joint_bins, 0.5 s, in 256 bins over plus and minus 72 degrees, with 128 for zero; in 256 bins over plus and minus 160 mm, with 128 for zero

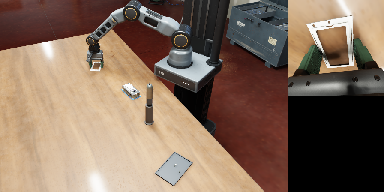R joints 64 60 74 0 47 79, 301 -501 13, 0 1 -100, 59 -81 -1, 67. Torso joints 474. Base. Camera 1279 721 934, -61 -50 -61, -63 77 0

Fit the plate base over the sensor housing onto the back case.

127 121 131 128 131 129 167 128 128 128 128
